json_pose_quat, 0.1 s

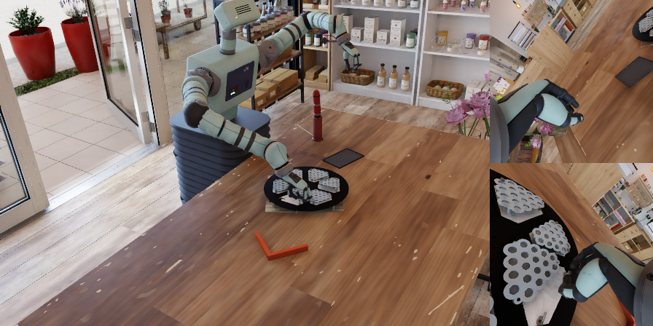R 610 -328 38, -4 1 -100, 100 4 -4, 8, tips 15 24 91, 15 54 91, 5 36 62. L 469 332 295, 0 1 -100, -98 18 0, 10, tips 13 -27 105, 18 -51 105, 3 -50 105. Base. Camera 1396 -1573 1007, -55 68 -48, 80 60 -7
{"right": {"position": [0.610, -0.328, 0.038], "rotation": [0.018, -0.693, -0.721, 0.013], "gripper": 0.008, "thumb": [0.015, 0.024, 0.091], "index": [0.015, 0.054, 0.091], "middle": [0.005, 0.036, 0.062]}, "left": {"position": [0.469, 0.332, 0.295], "rotation": [0.002, -0.642, 0.767, 0.002], "gripper": 0.010, "thumb": [0.013, -0.027, 0.105], "index": [0.018, -0.051, 0.105], "middle": [0.003, -0.050, 0.105]}, "base": [0.000, 0.000, 0.000]}

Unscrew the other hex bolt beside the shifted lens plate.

{"right": {"position": [0.611, -0.329, 0.039], "rotation": [0.014, -0.800, -0.600, 0.011], "gripper": 0.009, "index": [0.015, 0.054, 0.092], "middle": [0.005, 0.037, 0.062]}, "left": {"rotation": [0.002, -0.642, 0.767, 0.001], "thumb": [0.013, -0.028, 0.105]}}
